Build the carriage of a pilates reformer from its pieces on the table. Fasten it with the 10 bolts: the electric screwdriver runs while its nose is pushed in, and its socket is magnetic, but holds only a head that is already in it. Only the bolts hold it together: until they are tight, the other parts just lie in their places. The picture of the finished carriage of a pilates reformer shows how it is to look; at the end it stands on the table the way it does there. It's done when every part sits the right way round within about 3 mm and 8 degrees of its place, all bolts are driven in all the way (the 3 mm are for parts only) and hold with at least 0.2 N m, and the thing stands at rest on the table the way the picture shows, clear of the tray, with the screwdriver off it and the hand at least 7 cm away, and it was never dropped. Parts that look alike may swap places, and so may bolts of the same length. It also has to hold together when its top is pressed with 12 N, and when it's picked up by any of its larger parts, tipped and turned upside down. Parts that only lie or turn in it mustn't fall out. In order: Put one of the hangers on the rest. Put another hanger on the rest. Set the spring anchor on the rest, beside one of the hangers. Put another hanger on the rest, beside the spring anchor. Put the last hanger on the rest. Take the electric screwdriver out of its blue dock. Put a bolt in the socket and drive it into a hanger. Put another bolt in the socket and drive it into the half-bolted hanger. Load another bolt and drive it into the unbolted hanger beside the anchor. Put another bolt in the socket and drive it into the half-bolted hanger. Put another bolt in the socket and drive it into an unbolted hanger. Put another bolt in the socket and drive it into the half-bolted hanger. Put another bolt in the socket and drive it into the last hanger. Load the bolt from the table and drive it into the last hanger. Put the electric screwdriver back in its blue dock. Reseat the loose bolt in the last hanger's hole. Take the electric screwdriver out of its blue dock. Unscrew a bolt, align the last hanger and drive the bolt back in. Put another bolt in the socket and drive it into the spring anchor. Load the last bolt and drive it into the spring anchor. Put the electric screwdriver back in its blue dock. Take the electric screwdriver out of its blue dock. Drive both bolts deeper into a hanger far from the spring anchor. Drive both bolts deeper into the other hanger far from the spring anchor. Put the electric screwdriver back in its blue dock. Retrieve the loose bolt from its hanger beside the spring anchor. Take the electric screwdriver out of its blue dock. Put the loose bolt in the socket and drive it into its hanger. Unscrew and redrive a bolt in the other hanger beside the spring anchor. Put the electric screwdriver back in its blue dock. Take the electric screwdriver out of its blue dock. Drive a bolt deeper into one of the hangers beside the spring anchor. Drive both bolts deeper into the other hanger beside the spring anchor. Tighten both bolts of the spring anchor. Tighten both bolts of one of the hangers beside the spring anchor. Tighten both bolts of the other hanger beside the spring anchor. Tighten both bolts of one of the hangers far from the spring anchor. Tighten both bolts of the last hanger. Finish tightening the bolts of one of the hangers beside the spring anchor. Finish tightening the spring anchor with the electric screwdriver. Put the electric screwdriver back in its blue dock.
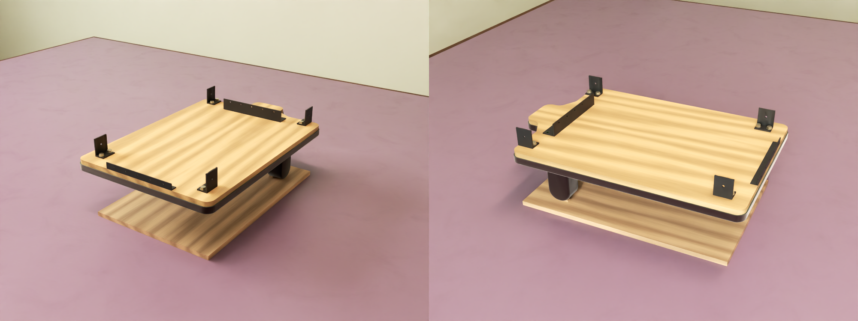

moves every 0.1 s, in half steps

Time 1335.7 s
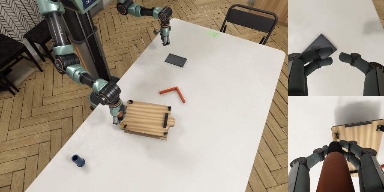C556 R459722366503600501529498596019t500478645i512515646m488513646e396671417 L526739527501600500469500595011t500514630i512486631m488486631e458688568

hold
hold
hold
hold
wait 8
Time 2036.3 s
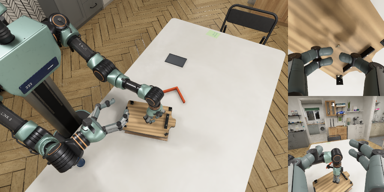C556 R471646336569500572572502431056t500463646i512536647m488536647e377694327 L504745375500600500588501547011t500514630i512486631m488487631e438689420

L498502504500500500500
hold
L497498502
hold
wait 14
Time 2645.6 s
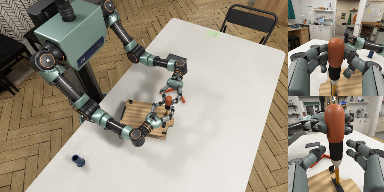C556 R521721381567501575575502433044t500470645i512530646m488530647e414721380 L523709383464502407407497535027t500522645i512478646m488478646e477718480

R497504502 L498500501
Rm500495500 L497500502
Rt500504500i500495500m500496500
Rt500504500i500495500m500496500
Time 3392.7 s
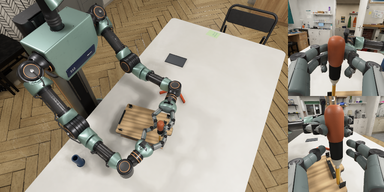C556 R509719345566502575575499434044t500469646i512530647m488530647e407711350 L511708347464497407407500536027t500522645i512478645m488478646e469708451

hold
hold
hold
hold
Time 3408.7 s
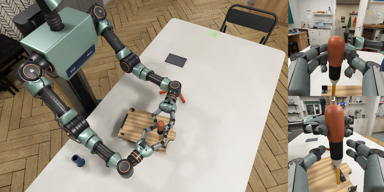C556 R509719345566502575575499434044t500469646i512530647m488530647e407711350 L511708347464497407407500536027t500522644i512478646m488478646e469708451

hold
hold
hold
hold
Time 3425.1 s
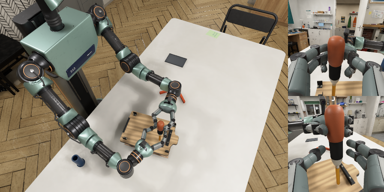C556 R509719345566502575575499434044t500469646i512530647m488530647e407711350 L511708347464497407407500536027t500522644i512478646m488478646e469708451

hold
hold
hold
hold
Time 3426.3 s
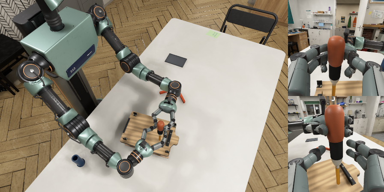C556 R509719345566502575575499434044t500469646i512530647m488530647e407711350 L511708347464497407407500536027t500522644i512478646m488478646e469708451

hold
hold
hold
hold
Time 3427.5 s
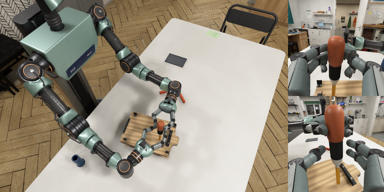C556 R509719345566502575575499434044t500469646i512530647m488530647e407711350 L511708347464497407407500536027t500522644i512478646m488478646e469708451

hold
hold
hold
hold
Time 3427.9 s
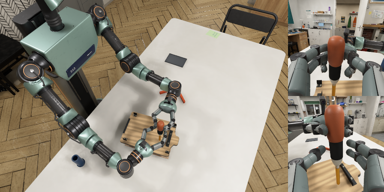C556 R509719345566502575575499434044t500469646i512530647m488530647e407711350 L511708347464497407407500536027t500522644i512478646m488478646e469708451

hold
hold
hold
hold
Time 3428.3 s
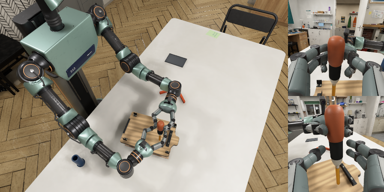C556 R509719345566502575575499434044t500469646i512530647m488530647e407711350 L511708347464497407407500536027t500522644i512478646m488478646e469708451

hold
hold
hold
hold
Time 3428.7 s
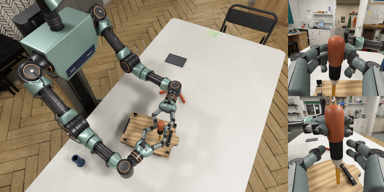C556 R509719345566502575575499434044t500469646i512530647m488530647e407711350 L511708347464497407407500536027t500522644i512478646m488478646e469708451

hold
hold
hold
hold
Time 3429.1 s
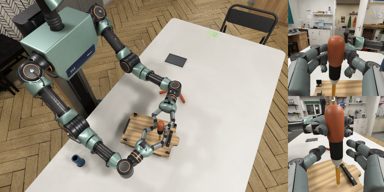C556 R509719345566502575575499434044t500469646i512530647m488530647e407711350 L511708347464497407407500536027t500522644i512478646m488478646e469708451

hold
hold
hold
hold
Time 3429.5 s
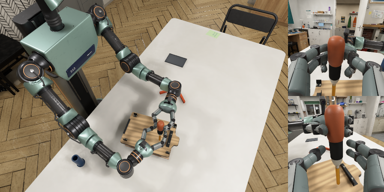C556 R509719345566502575575499434044t500469646i512530647m488530647e407711350 L511708347464497407407500536027t500522644i512478646m488478646e469708451

hold
hold
hold
hold
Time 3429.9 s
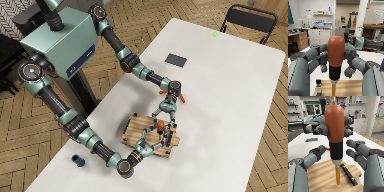C556 R509719345566502575575499434044t500469646i512530647m488530647e407711350 L511708347464497407407500536027t500522644i512478646m488478646e469708451

hold
hold
hold
hold
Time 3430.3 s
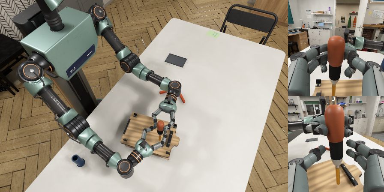C556 R509719345566502575575499434044t500469646i512530647m488530647e407711350 L511708347464497407407500536027t500522644i512478646m488478646e469708451

hold
hold
hold
hold
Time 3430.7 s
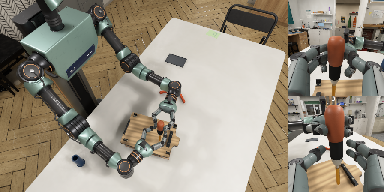C556 R509719345566502575575499434044t500469646i512530647m488530647e407711350 L511708347464497407407500536027t500522644i512478646m488478646e469708451

hold
hold
hold
hold
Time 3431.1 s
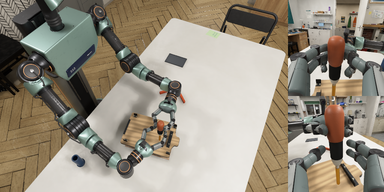C556 R509719345566502575575499434044t500469646i512530647m488530647e407711350 L511708347464497407407500536027t500522644i512478646m488478646e469708451

hold
hold
hold
hold
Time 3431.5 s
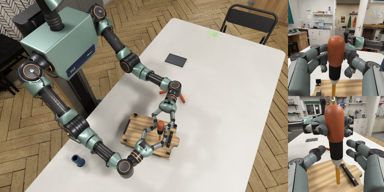C556 R509719345566502575575499434044t500469646i512530647m488530647e407711350 L511708347464497407407500536027t500522644i512478646m488478646e469708451

hold
hold
hold
hold
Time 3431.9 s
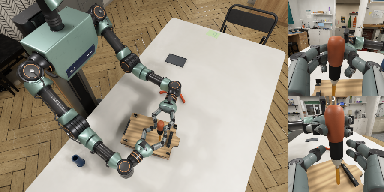C556 R509719345566502575575499434044t500469646i512530647m488530647e407711350 L511708347464497407407500536027t500522644i512478646m488478646e469708451

hold
hold
hold
hold
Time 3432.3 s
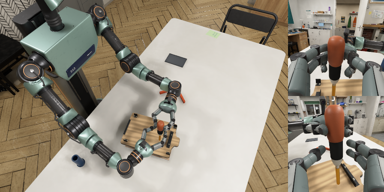C556 R509719345566502575575499434044t500469646i512530647m488530647e407711350 L511708347464497407407500536027t500522644i512478646m488478646e469708451

hold
hold
hold
hold
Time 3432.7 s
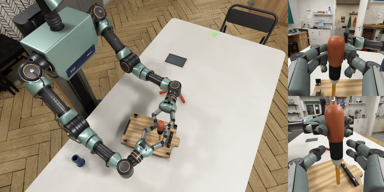C556 R509719345566502575575499434044t500469646i512530647m488530647e407711350 L511708347464497407407500536027t500522644i512478646m488478646e469708451

hold
hold
hold
hold
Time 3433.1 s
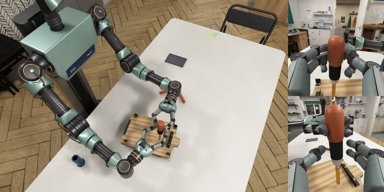C556 R509719345566502575575499434044t500469646i512530647m488530647e407711350 L511708347464497407407500536027t500522644i512478646m488478646e469708451

hold
hold
hold
hold
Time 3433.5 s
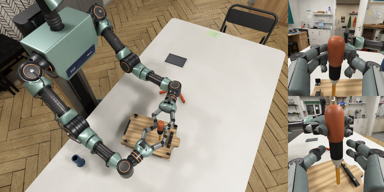C556 R509719345566502575575499434044t500469646i512530647m488530647e407711350 L511708347464497407407500536027t500522644i512478646m488478646e469708451

hold
hold
hold
hold
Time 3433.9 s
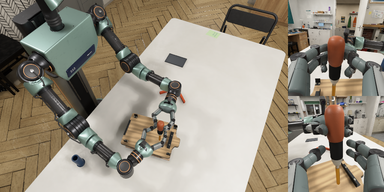C556 R509719345566502575575499434044t500469646i512530647m488530647e407711350 L511708347464497407407500536027t500522644i512478646m488478646e469708451

hold
hold
hold
hold
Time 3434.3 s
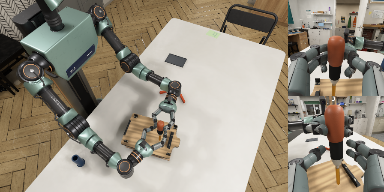C556 R509719345566502575575499434044t500469646i512530647m488530647e407711350 L511708347464497407407500536027t500522644i512478646m488478646e469708451

hold
hold
hold
hold
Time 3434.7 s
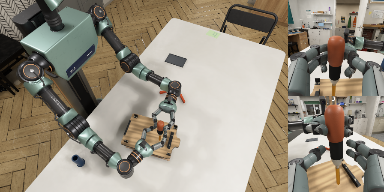C556 R509719345566502575575499434044t500469646i512530647m488530647e407711350 L511708347464497407407500536027t500522644i512478646m488478646e469708451

hold
hold
hold
hold
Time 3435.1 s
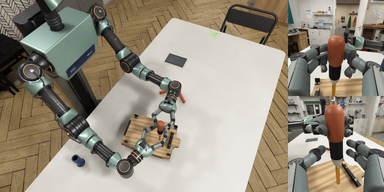C556 R509719345566502575575499434044t500469646i512530647m488530647e407711350 L511708347464497407407500536027t500522644i512478646m488478646e469708451

hold
hold
hold
hold
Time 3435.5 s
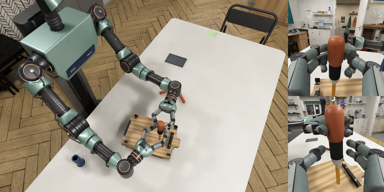C556 R509719345566502575575499434044t500469646i512530647m488530647e407711350 L511708347464497407407500536027t500522644i512478646m488478646e469708451

hold
hold
hold
hold
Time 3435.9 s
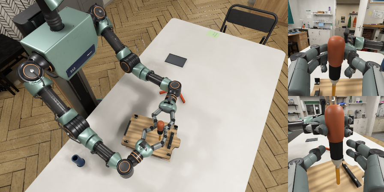C556 R509719345566502575575499434044t500469646i512530647m488530647e407711350 L511708347464497407407500536027t500522644i512478646m488478646e469708451

hold
hold
hold
hold
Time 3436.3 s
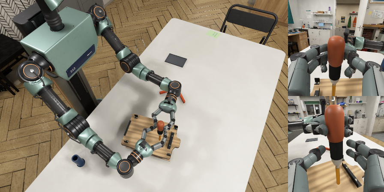C556 R509719345566502575575499434044t500469646i512530647m488530647e407711350 L511708347464497407407500536027t500522644i512478646m488478646e469708451

hold
hold
hold
hold
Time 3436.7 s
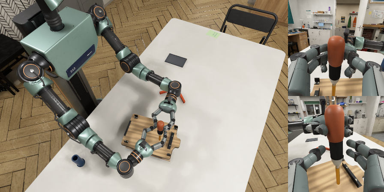C556 R509719345566502575575499434044t500469646i512530647m488530647e407711350 L511708347464497407407500536027t500522644i512478646m488478646e469708451

hold
hold
hold
hold
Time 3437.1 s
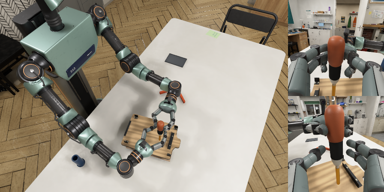C556 R509719345566502575575499434044t500469646i512530647m488530647e407711350 L511708347464497407407500536027t500522644i512478646m488478646e469708451

hold
hold
hold
hold
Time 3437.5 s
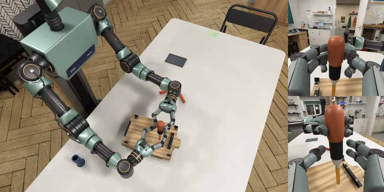C556 R509719345566502575575499434044t500469646i512530647m488530647e407711350 L511708347464497407407500536027t500522644i512478646m488478646e469708451

hold
hold
hold
hold
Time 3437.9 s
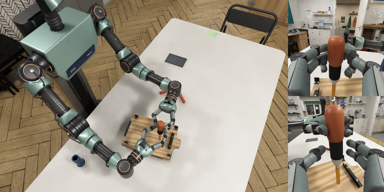C556 R509719345566502575575499434044t500469646i512530647m488530647e407711350 L511708347464497407407500536027t500522644i512478646m488478646e469708451

hold
hold
hold
hold
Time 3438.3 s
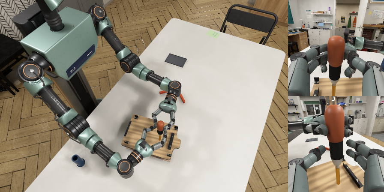C556 R509719345566502575575499434044t500469646i512530647m488530647e407711350 L511708347464497407407500536027t500522644i512478646m488478646e469708451

hold
hold
hold
hold
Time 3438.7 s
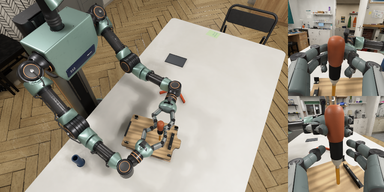C556 R509719345566502575575499434044t500469646i512530647m488530647e407711350 L511708347464497407407500536027t500522644i512478646m488478646e469708451

hold
hold
hold
hold
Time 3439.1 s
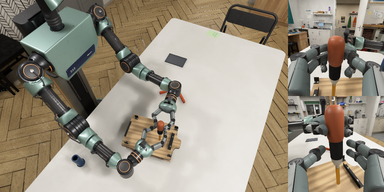C556 R509719345566502575575499434044t500469646i512530647m488530647e407711350 L511708347464497407407500536027t500522644i512478646m488478646e469708451

hold
hold
hold
hold
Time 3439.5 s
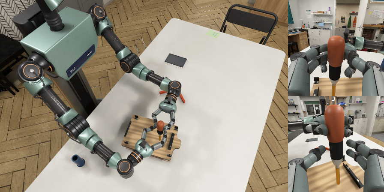C556 R509719345566502575575499434044t500469646i512530647m488530647e407711350 L511708347464497407407500536027t500522644i512478646m488478646e469708451

hold
hold
hold
hold
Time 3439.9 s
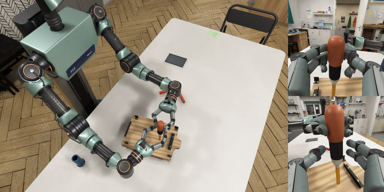C556 R509719345566502575575499434044t500469646i512530647m488530647e407711350 L511708347464497407407500536027t500522644i512478646m488478646e469708451

hold
hold
hold
hold
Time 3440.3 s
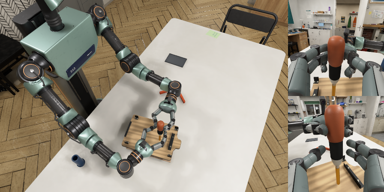C556 R509719345566502575575499434044t500469646i512530647m488530647e407711350 L511708347464497407407500536027t500522644i512478646m488478646e469708451

hold
hold
hold
hold
